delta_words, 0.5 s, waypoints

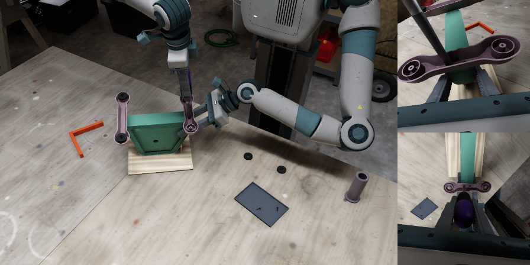R -33 641 844, 11 98 17, 3 -18 98, 33. L -55 843 886, -82 57 -4, -7 -3 100, 49. Base. Camera 976, 0 70 72, 100 0 0

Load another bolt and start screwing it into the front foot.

R left 1 down 3 away 2 tipaway 4 tipleft 1 close 33 L right 1 down 6 away 6 tipnear 2 tipright 1 close 13 B500500500
